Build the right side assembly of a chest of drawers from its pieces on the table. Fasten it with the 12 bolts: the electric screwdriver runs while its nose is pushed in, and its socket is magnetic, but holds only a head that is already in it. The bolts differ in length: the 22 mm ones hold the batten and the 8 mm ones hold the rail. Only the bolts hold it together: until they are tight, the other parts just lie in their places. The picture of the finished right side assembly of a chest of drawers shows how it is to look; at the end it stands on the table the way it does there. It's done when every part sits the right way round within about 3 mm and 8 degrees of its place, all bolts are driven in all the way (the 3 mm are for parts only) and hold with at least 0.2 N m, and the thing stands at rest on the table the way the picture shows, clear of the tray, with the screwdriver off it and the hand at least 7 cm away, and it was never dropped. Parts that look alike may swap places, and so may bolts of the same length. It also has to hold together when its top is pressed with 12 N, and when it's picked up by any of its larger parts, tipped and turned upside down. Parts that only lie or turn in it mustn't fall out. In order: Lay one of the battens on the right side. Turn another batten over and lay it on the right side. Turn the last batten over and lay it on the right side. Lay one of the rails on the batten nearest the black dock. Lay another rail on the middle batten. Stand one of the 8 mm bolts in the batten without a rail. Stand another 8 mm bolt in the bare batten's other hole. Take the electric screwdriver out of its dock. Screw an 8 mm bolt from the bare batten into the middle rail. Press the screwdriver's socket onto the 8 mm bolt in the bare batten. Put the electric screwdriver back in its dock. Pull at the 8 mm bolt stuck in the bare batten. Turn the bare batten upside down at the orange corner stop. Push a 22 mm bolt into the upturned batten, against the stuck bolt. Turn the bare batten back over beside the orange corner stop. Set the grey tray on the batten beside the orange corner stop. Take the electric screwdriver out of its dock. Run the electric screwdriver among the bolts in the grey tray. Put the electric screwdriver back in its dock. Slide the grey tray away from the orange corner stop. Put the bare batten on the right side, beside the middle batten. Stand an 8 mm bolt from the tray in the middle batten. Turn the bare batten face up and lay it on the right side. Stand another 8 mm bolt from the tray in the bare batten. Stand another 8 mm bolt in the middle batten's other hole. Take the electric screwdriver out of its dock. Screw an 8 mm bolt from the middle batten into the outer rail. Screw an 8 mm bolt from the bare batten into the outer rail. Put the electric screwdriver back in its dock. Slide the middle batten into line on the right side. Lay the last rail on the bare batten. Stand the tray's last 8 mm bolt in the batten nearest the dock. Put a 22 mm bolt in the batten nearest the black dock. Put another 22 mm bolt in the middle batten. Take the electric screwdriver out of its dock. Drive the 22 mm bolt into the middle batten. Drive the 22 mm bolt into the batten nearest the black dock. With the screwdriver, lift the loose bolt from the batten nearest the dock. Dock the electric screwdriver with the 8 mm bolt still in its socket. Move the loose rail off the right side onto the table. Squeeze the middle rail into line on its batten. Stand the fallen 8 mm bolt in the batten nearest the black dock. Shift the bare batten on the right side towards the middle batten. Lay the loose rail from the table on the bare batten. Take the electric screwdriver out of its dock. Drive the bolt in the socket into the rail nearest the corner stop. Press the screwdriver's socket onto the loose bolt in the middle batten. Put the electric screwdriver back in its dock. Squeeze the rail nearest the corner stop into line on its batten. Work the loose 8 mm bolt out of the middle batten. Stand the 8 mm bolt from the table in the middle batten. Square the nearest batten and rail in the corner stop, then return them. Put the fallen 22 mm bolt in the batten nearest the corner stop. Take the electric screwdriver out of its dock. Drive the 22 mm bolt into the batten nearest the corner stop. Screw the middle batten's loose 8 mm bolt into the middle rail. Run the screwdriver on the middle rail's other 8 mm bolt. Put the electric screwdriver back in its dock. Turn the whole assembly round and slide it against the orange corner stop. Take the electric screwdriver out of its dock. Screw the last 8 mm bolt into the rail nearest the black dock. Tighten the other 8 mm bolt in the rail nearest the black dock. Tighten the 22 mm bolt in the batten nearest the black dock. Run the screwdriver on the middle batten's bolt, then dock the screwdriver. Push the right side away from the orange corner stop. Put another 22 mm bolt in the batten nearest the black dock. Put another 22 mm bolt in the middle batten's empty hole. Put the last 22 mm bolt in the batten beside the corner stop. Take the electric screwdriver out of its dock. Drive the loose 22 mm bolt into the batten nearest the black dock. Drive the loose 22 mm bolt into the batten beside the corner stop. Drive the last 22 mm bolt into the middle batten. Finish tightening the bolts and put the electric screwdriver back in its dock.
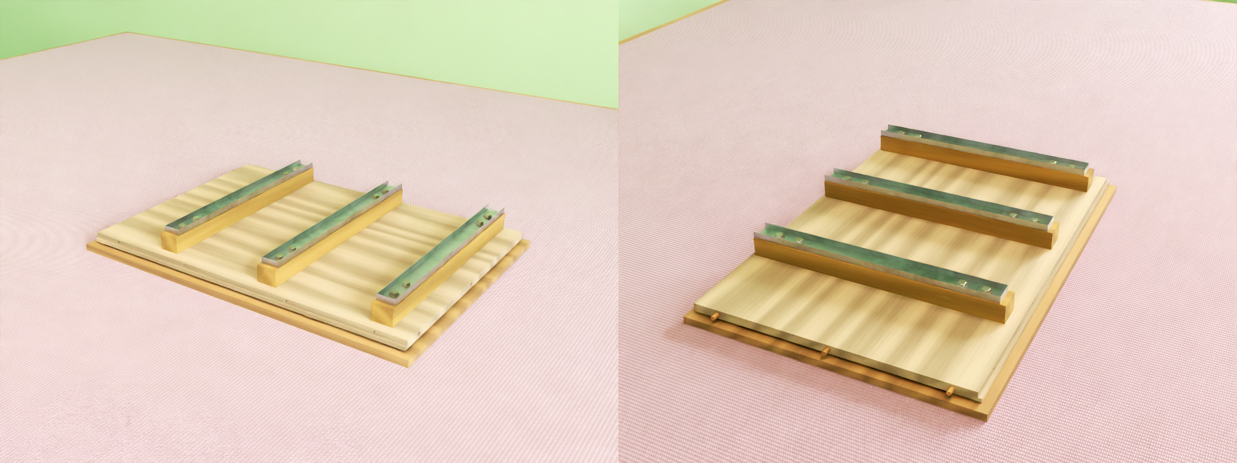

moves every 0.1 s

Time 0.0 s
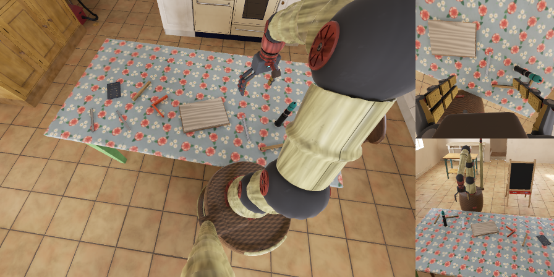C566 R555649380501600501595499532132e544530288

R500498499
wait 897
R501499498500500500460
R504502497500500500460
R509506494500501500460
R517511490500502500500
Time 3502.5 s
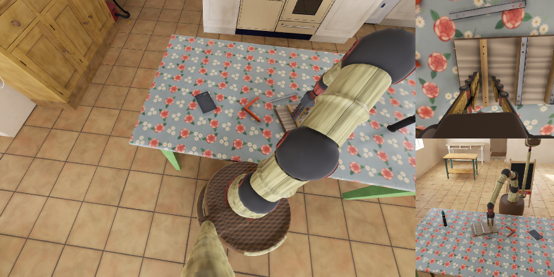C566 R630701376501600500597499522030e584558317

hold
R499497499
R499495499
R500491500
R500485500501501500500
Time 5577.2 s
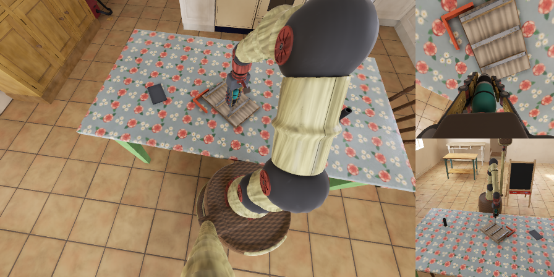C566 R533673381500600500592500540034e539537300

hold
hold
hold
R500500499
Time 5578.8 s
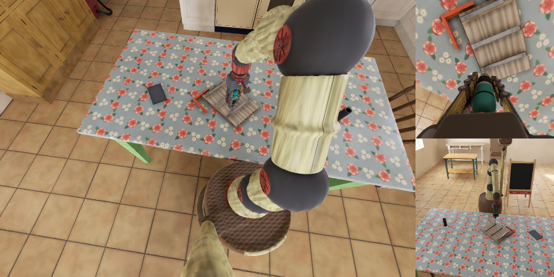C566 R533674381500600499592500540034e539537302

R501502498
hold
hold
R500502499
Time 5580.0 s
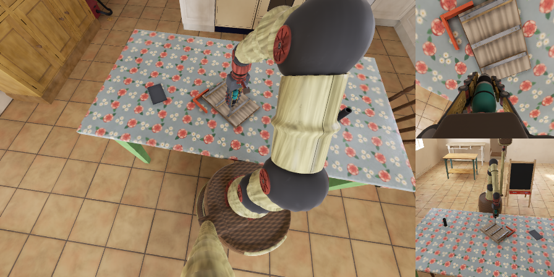C566 R533675381500600499592500540034e539538302

R500500498501496500500
R500497499500493500500
R501484498500495501500
R501472498
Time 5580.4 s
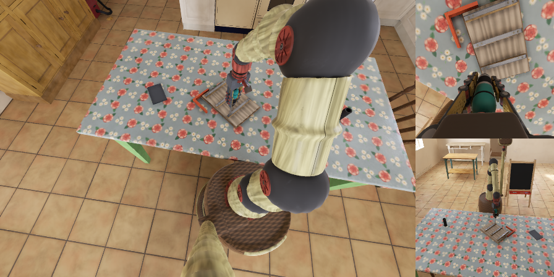C566 R533671380500600500589500546034e539537299

R500470500
R499482503
hold
R499497502
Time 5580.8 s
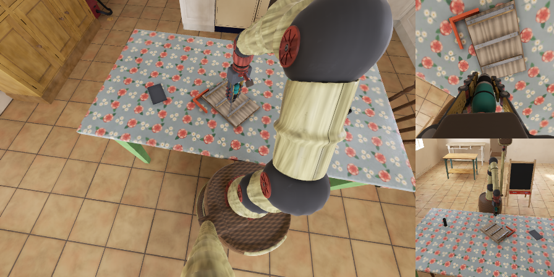C566 R533665382500600499589501546034e539535297

R500497500
hold
hold
hold
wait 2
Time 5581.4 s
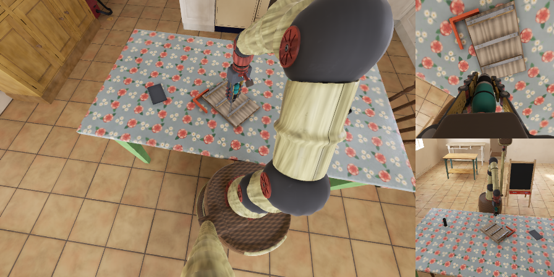C566 R533665382499600500589501546034e539535297

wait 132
R500497503500499500500
R498497508
R496497517500498500500
R494497525500496500500
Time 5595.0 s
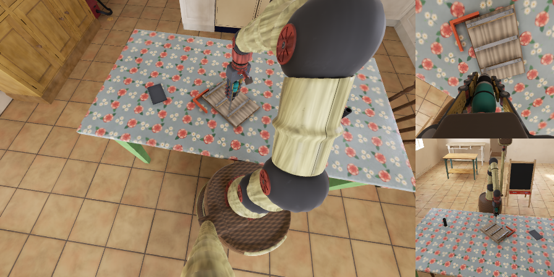C566 R532665386500600500588501547034e539536300

R492497534501495500500
R490497541501495500500
R490496544501494500500
R490496546501494500500
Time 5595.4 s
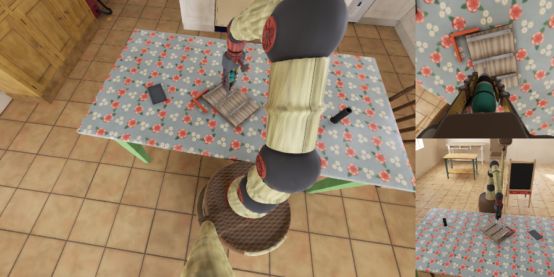C566 R527664402500600499584500554034e537541313

R489496545501494500500
R488496545501494500500
R488496544501494500500
R489496544501494501500
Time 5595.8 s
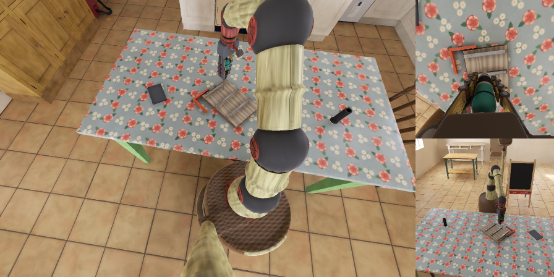C566 R522664422501600499579500562034e534550328

R490496540501495501500
R492497533501496500500
R494497522502497500500
R495496513502497500500
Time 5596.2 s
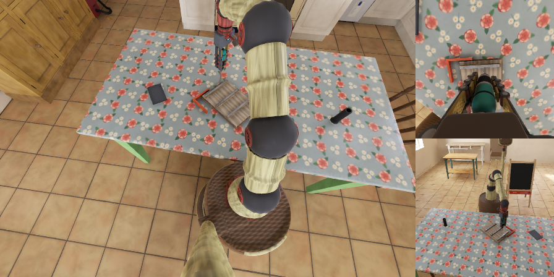C567 R519664436500600499575501567034e532558338

R497496506
hold
R500498499
hold
hold
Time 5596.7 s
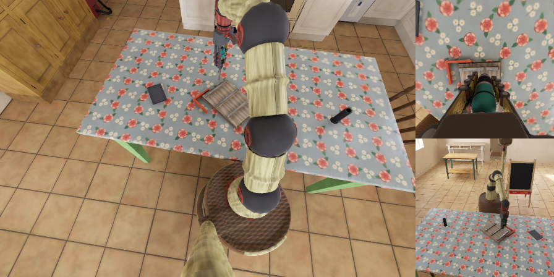C567 R518663438500600500574500568034e531559339

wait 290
R501496499
R502493499
R504488498
R510485494
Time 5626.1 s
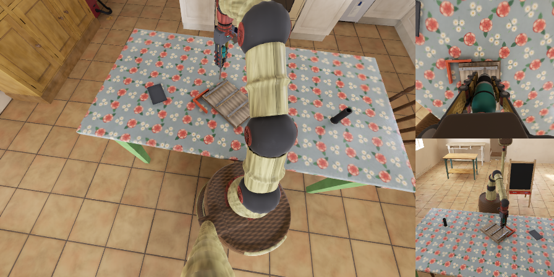C567 R519661438500600500574500568034e532558339

R519484491
R530485488
R538487486
R544489483
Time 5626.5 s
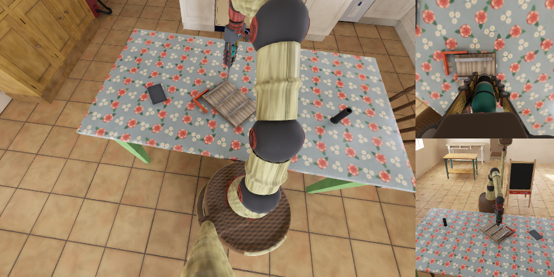C567 R532656433500600500574500568034e537553334

R547492482499500500500
R548493482
R548494483
R547494483
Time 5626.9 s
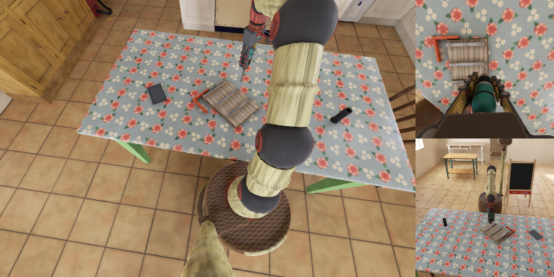C567 R550654427499600500574500568034e545549328

R547495482
R547494483
R547494482
R547494483
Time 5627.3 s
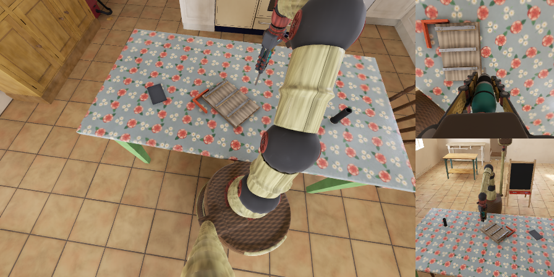C566 R571653420500600500574500568034e553547324

R547493483
R547493483
R547494482
R547494481
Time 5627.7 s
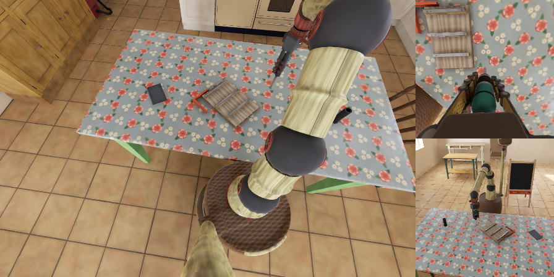C566 R594652413500600500574500568034e560546320

R547494480
R547494480
R547494480
R547494481
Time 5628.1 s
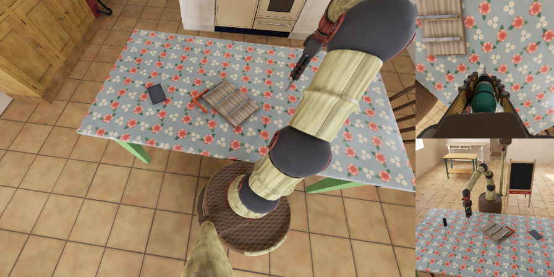C566 R614650405500600499574500568034e568546317

R547494482
R546494482
R546493481
R546493481
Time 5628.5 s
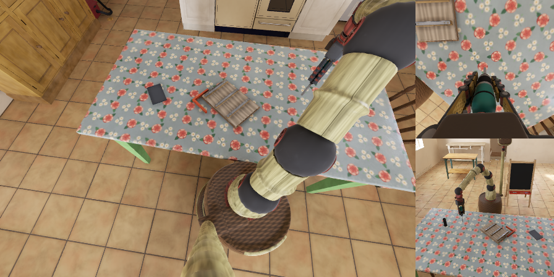C566 R634649398500600499574501568034e576547316

R547493482
R547493482
R547493482
R548494481
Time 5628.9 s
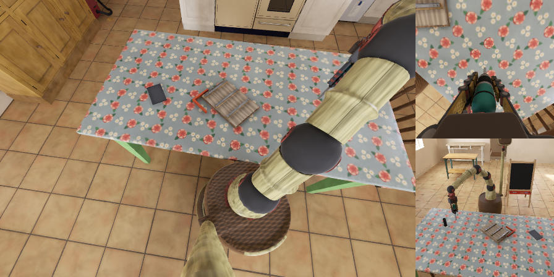C566 R655647390500600499574501568034e586551315

R547494481
R545495481
R543495482
R539496484
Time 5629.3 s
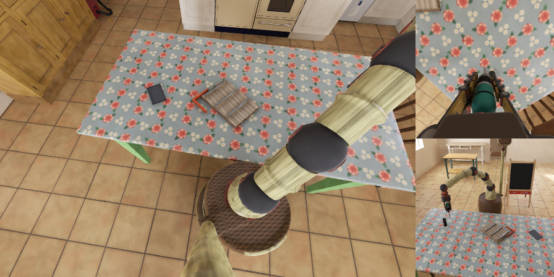C566 R674646383500600499574501568034e596556314

R535498486
R531499488
R528499489
R522500490
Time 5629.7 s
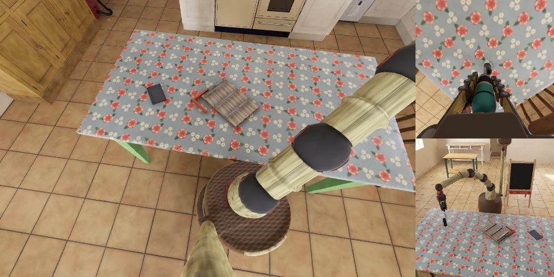C566 R686647379500600499574501568034e604562315

R517499492
R511499494
R507498496
hold
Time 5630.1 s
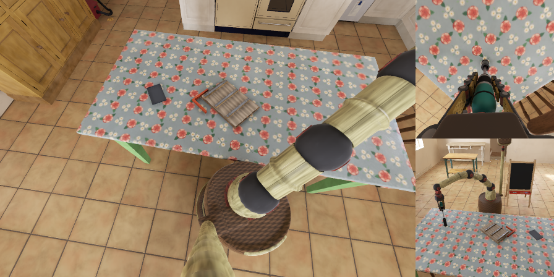C566 R692647377501600499574500568034e608565315

hold
hold
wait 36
R499498499
R499500499
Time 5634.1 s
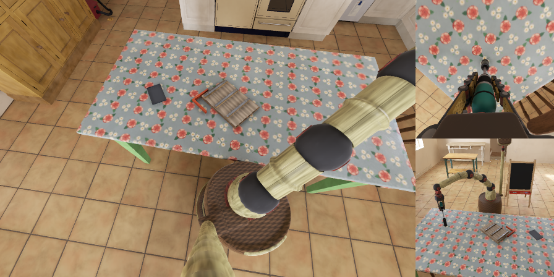C566 R692648377501600499574500568034e608566315

R499503499
R499507498
R499513498
R500519498
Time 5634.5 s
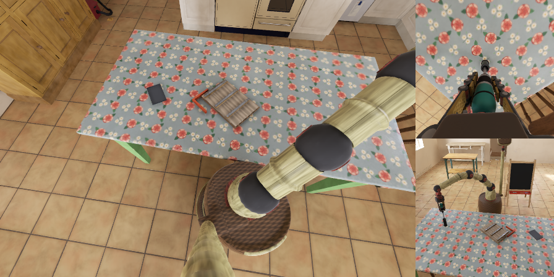C566 R692652377501600499574500568034e609567315

R500523499
R499525498
R498525498
R498523498
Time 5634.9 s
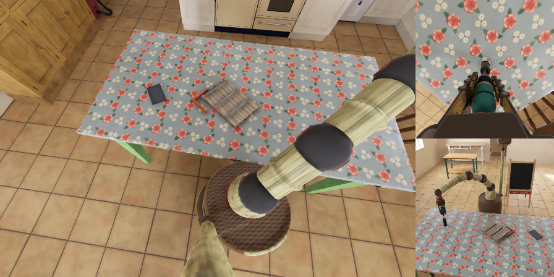C566 R692665377501600499574500568034e610570316

R499519499
R500517499
R500515498
R500513498
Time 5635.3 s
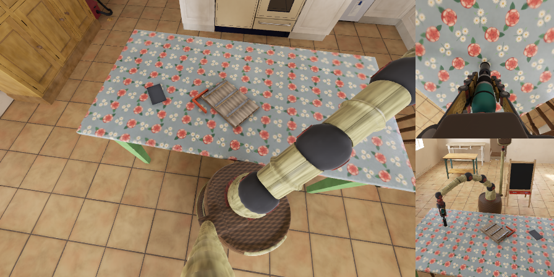C566 R692674377501600499574500568034e611573317

R499511498
R498509499
R499507499
R499505499
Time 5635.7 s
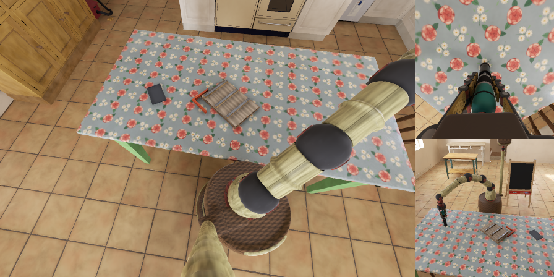C566 R692678377501600499574500568034e612575318

R499503498
R499501498
hold
R499499499
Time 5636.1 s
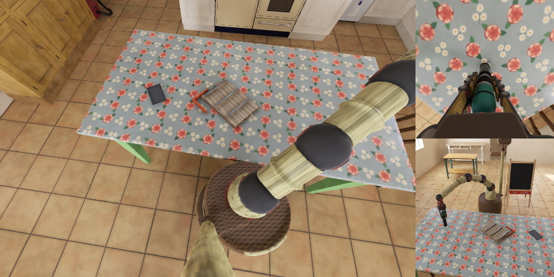C566 R692680377501600499574500568034e612575318

hold
hold
hold
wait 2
R498498498500500500518
